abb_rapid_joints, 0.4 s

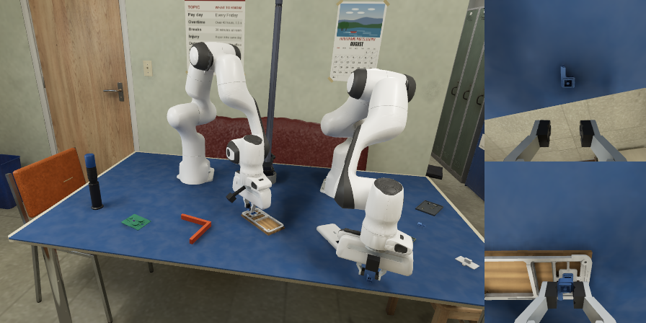R joints 55 20 -7 144 7 17 85, 377 -26 54, 0 -1 -100, -69 -73 1, 16. L joints -12 38 10 110 -12 33 -8, 682 375 51, 1 0 -100, 25 97 0, 30. Camera 1489 128 681, -92 -16 -36, -18 98 2
T_ROB_R: MoveAbsJ [55.1,19.5,-7.3,143.6,7.3,17.3,85.1], vmax, fine, tool0;
T_ROB_R: g_MoveTo 15.6;
T_ROB_L: MoveAbsJ [-11.7,37.7,10.4,110.0,-11.6,33.2,-8.5], vmax, fine, tool0;
T_ROB_L: g_MoveTo 29.9;

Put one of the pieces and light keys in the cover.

T_ROB_R: MoveAbsJ [54.2,22.9,-5.9,142.4,8.6,14.9,84.2], vmax, fine, tool0;
T_ROB_R: g_MoveTo 9.9;
